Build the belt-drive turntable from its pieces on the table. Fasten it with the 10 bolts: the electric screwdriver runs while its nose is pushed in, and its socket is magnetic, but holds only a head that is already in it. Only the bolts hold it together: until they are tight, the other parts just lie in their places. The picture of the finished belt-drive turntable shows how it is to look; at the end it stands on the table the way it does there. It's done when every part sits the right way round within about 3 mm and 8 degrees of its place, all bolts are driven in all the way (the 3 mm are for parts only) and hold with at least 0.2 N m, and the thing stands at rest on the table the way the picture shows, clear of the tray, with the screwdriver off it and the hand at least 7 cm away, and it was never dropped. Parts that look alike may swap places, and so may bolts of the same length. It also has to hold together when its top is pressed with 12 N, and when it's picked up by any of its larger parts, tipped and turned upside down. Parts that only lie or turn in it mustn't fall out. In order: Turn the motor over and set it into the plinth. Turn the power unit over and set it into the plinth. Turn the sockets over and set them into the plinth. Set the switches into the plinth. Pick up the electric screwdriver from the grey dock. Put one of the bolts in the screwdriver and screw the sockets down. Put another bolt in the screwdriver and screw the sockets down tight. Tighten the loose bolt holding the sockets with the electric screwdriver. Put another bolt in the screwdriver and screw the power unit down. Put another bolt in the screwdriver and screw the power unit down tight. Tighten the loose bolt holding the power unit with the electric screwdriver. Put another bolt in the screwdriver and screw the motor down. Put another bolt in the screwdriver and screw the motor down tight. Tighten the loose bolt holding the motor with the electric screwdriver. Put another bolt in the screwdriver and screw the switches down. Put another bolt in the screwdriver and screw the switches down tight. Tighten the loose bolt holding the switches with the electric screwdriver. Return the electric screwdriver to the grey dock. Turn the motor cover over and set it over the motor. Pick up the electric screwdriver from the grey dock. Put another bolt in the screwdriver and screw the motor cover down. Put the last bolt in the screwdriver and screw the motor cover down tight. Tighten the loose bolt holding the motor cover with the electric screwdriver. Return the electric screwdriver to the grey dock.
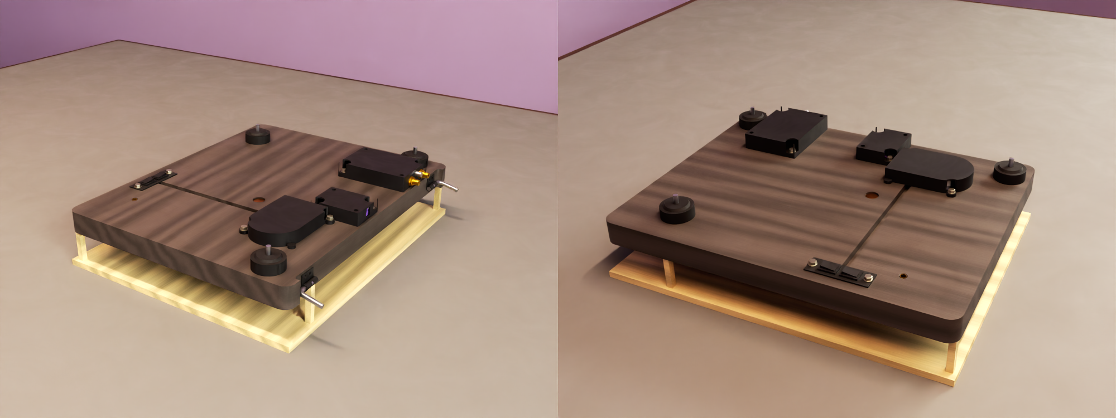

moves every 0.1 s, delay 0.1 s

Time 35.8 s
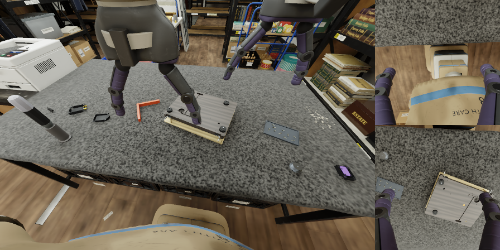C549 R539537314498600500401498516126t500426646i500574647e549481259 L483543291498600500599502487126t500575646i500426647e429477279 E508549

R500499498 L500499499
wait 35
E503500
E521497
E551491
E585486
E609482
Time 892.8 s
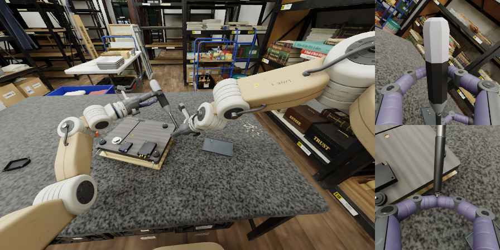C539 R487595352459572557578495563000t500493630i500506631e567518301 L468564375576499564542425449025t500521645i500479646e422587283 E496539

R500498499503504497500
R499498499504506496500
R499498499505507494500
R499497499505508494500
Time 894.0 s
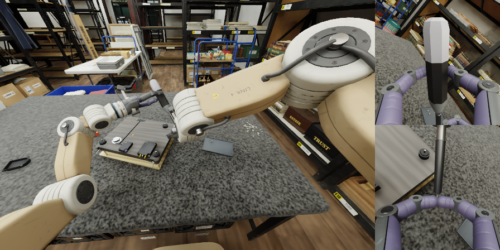C539 R487594353484567573586474543000t500493630i500506631e545515297 L469564375576499565542425449025t500521645i500479646e422587283 E496539

R501499499497495504500
R501498499497495504500t500507496 L501498498
R501498499496495504500
R501498499496495505500
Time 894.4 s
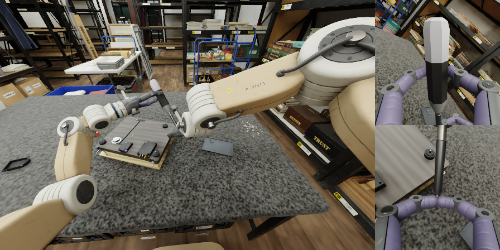C539 R487594353476569568584480550000t500493630i500506631e551515298 L468564375576499565542425449025t500521645i500479646e422587283 E496539

R502498500497495505500
R502498500497495504500
R501498499496495504500
R501498499496494504500
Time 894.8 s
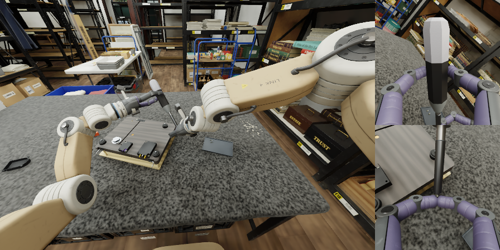C539 R487594353466571562581488557000t500493630i500506631e559516300 L468564374576499565542425449025t500521645i500479646e422587283 E496539

R501498499497494504500
R501499499497495504500
R501499499496495504500
R501499499496495504500
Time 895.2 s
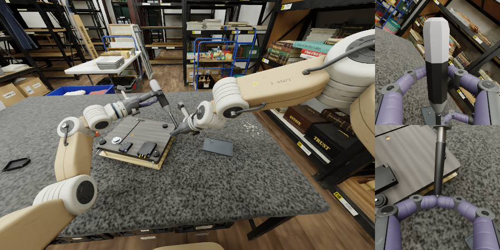C539 R486594353457572555577496564000t500493630i500506631e566517301 L469564374576499564542425449025t500521645i500479646e422587283 E496539

R501499499497495504500
R501498499497495504500
R502498499497495504500
R501499499497495505500
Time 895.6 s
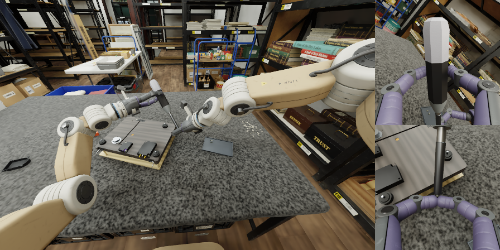C539 R486594353449571548572504570000t500493630i500506631e572519302 L468564374576499564542425449025t500521645i500479646e422587283 E496539

R501499499496495505500
R501499499496495504500
R501499500497495503500
R501499499498496503500
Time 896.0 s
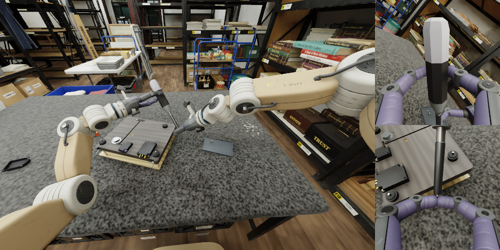C539 R486593353441570540566512574000t500493630i500506631e576522302 L468564374576499565542425449025t500521645i500479646e422587283 E496539

R501498499499498502500
hold
hold
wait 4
R500498499499498501500
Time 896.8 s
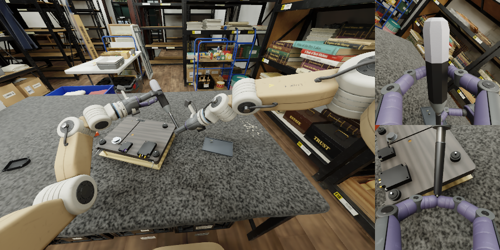C539 R486593353439570538563515576000t500493630i500506631e578524302 L468564374576499565542425449025t500521645i500479646e422587283 E496539

R500498499498497502500
R500499499497496503500
R500499499497496504500
R501499499497495504500
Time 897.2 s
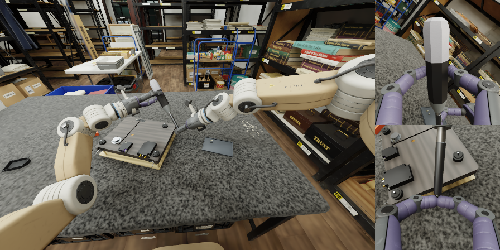C539 R486593352436569533560518578000t500493630i500506631e579525302 L468564374576499565542425449025t500521645i500479646e422587283 E496539

R501498499497495504500
R501498499497495504500
R501499499497495504500
R500499499496495504500
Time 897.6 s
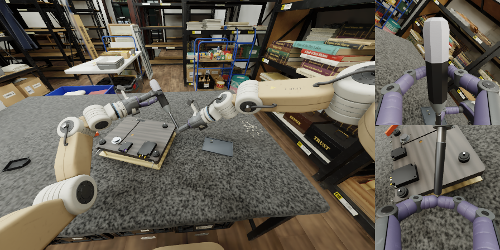C539 R486593352429566525553526581000t500493630i500506631e581528303 L468564374576499565542425449025t500521645i500479646e422587283 E496539

R500499499496495505500
R500498499497495505500
R501498500497495504500 Lt500472487
R501499500497495504500
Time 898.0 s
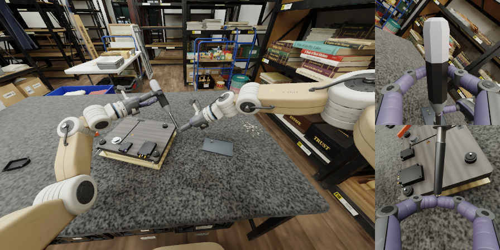C539 R486593352424563517545532583000t500493630i500506631e581532303 L468564374576499565542425449025t500521645i500479646e422587283 E496539

R500499499497495504500
R500499498497495504500 Li500545472
R500498499497495504500
R500499499496495504500
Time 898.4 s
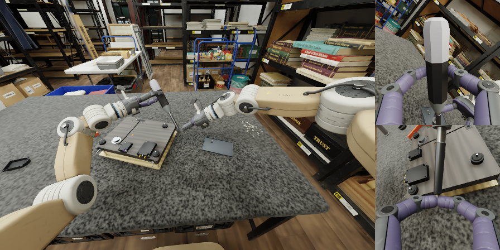C539 R486593352419558507536540585000t500493630i500506631e580535304 L468564374576499565542425449025t500521645i500479646e422587283 E496539

R500499499496495504500
R500499499497495504500
R500499499497495504500
R500498499497495504500
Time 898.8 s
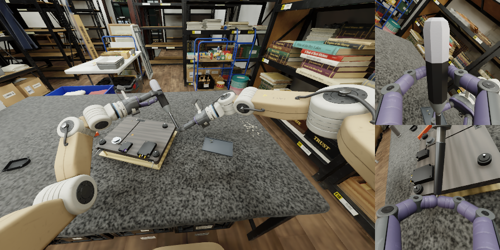C539 R486593352416554498528546585000t500493630i500506631e578539305 L468564374576499565542425449025t500521645i500479646e422587283 E496539

R501498499497496504500
R501498498498496503500
R500499498498497502500
hold
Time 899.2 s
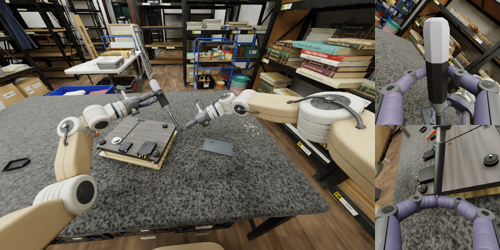C539 R486592352413549489518551584000t500493630i500506631e574543305 L468564374576499565542425449025t500521645i500479646e422587283 E496539

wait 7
Rt500506496i500489493
Rt500504497i500491494
R500498498t500503498i500493495
Ri500494496
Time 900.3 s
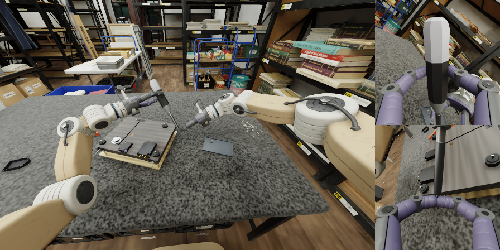C539 R486593352413548488517552584000t500493630i500506631e573544306 L468564374576499565542425449025t500521645i500479646e422587283 E496539

hold
Rt500502499
R501499497i500495497
hold
R502500497
R502501496
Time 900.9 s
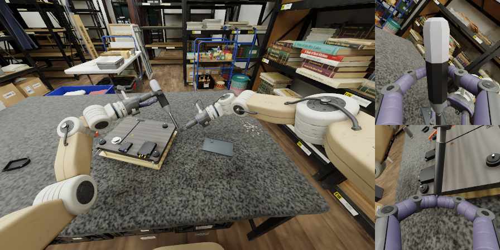C539 R486593351413548488517552584000t500493630i500506631e574544306 L468564374576499564542425449025t500521645i500479646e422587283 E496539

R503502495i500496497
R503503495
R503503494
R502504494i500498499
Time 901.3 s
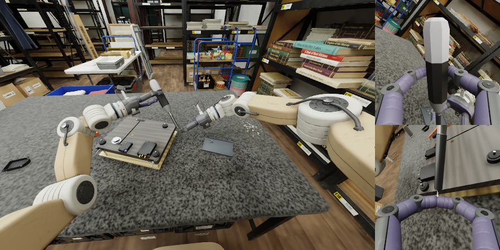C539 R487594350413548488517552584000t500494630i500504630e575544305 L468564374576499564542425449025t500521645i500479646e422587283 E496539

R501503494
R501500496
hold
hold
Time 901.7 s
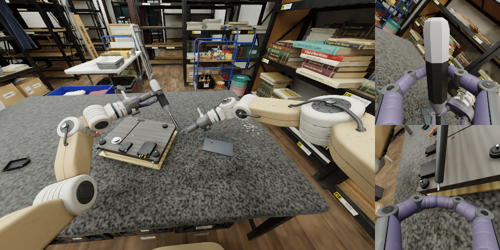C539 R488596349413548488517552584000t500494630i500504630e577545305 L468564374576499564542425449025t500521645i500479646e422587283 E496539

hold
hold
hold
hold
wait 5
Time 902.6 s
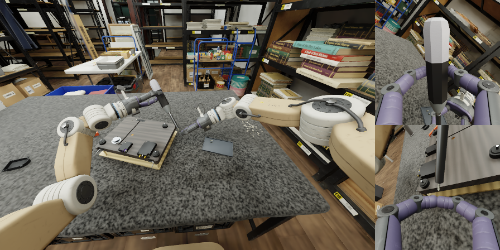C539 R488596349413548488517552584000t500494630i500504630e577545305 L468564374576499564542425449025t500521645i500479646e422587283 E496539

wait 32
R503497499t500500499i500500499 L499497499500499501500
R509494500t500491501i500509501 L495497501502497503500
R517490501500501500500t500480501i500521501 L490496504505495505500
R526487501500503499500t500478501i500524501 L484495508508493509500
R532489498499510497500 L481494510509491511500
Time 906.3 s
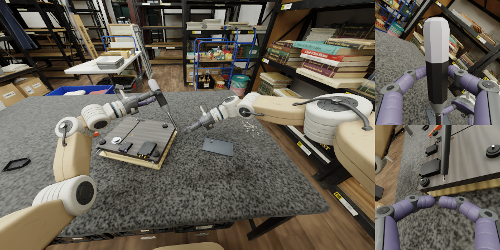C539 R492594349413548488517552584012t500484630i500513630e580543305 L466563376574500568547429448025t500521645i500479646e421588282 E496539

R535495491496521493500 L479493511510489512500
R536499485495529491500i500503500 L478494511510489513500
R539501482494535489500 L476495511511488515500
R541503480492538488500 L474495512511488516500
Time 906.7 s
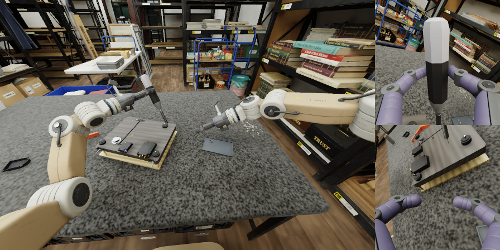C539 R506592348417555511544553572044t500469630i500530631e600536297 L456562382563502578566447447025t500521645i500479646e418588282 E496539

R541504480490539489500e526483478 L474494512511488516500
R540504481488540491500 L474494512510488517500
R540505481487541493500 L473495510510487517500
R541505481486540494500e493476498 L474497509509488516500
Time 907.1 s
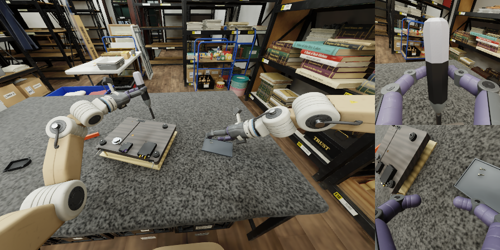C539 R525595342444570544582551524044t500469630i500530631e614530286 L445562389547502588585475455025t500521645i500479646e415589281 E496539

R541504482485541496500 L483502506506492511500
R541505483485542498500 L491509502503496506500
R541506484485541500500 L497510499
R542505485485541502500e490483499 L500507498
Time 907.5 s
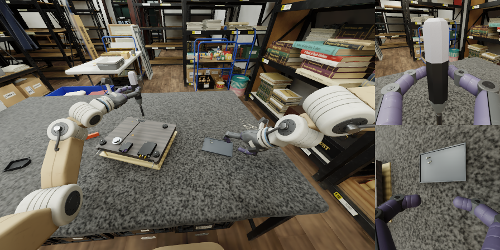C539 R545598335477582552580547462044t500469630i500530631e612521285 L436564393536500593593494464025t500521645i500479646e413591279 E496539

R542505484485542505500
R540504484487542507500
R536503487489541508500
R529502491489542507500
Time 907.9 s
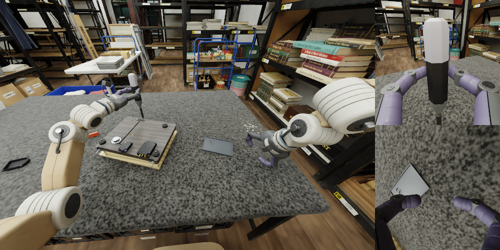C539 R564600328498591541535539415044t500469630i500530631e613516281 L436565392536500593593495464025t500521645i500479646e413592278 E496539

R517498498490545506500e484490510 L500499499
R504494504492545504500
R496491508493546503500e462482519
R493490510494547503500
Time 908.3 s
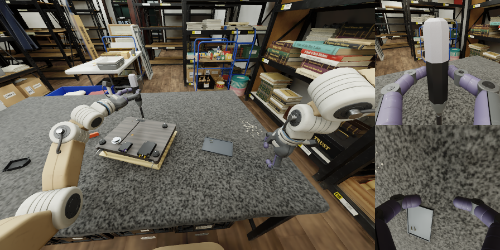C539 R574601327510596525470527409044t500469630i500530631e609513284 L436565393536500593593495464025t500521645i500479646e413592278 E496539

R492489511496547504500e464488515
R493490511496546505500e468491512
R493489512497546506500
R493490511498547506500e479501509
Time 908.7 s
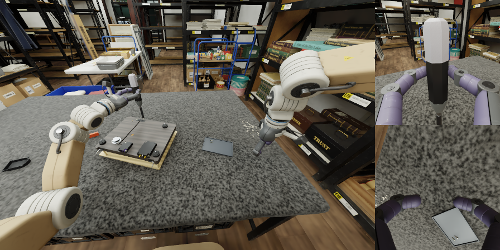C539 R572598330516598510421519442044t500469630i500530631e595507289 L436565393536500593593495464025t500521645i500479646e413592278 E496539

R494490510500546506500
R494489510501546506500e488501505
R494490510502546506500
R494490510503546506500e497503503
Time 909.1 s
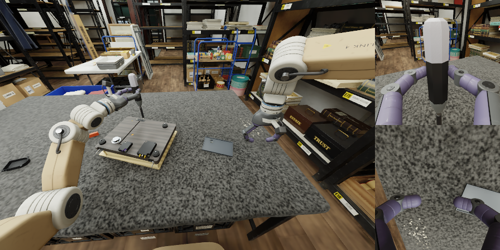C539 R569593334508600497402508518044t500469630i500530631e589507292 L436565392536500593593495464025t500521645i500479646e413592278 E496539

R495491508503542506500
R496492507503536505500e501501500
R497495504502526503500
R498496502502517502500
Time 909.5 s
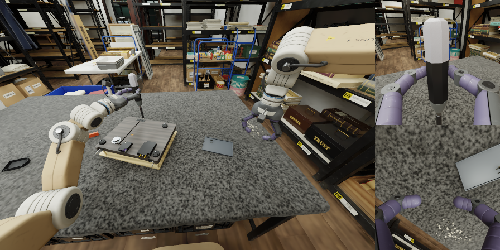C539 R565590338498600499432499573044t500469630i500530631e589507292 L436565392536500593593495464025t500521645i500479646e413592278 E496539

R499497500501509501500
hold
R499499499
hold
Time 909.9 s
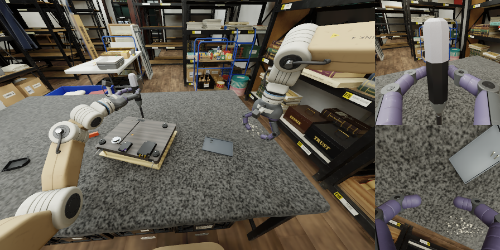C539 R565589339496600501444497583044t500469630i500530631e590508292 L436565392536500593593495464025t500521645i500479646e413592278 E496539

hold
hold
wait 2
Li500545471
hold
